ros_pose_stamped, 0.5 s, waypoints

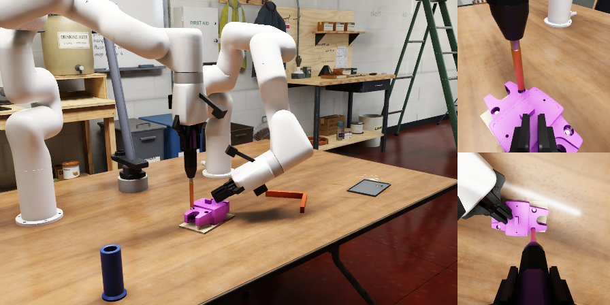R 391 -24 235, 0 -1 -100, 33 -94 1, 32. L 416 57 77, -45 -77 -46, -86 51 -1, 8. Camera 1303 -649 472, -75 62 -24, 64 77 -2
right_pose: {position: {x: 0.3910, y: -0.0242, z: 0.2353}, orientation: {x: 0.986, y: 0.166, z: -0.002, w: 0.005}}
right_gripper: {position: 0.0320}
left_pose: {position: {x: 0.4155, y: 0.0569, z: 0.0771}, orientation: {x: 0.422, y: -0.743, z: 0.262, w: 0.448}}
left_gripper: {position: 0.0079}

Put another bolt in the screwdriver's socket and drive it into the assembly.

right_pose: {position: {x: 0.3909, y: -0.0241, z: 0.2333}, orientation: {x: 0.986, y: 0.166, z: -0.003, w: 0.005}}
right_gripper: {position: 0.0000}
left_pose: {position: {x: 0.4127, y: 0.0585, z: 0.0696}, orientation: {x: 0.427, y: -0.743, z: 0.256, w: 0.447}}
left_gripper: {position: 0.0090}
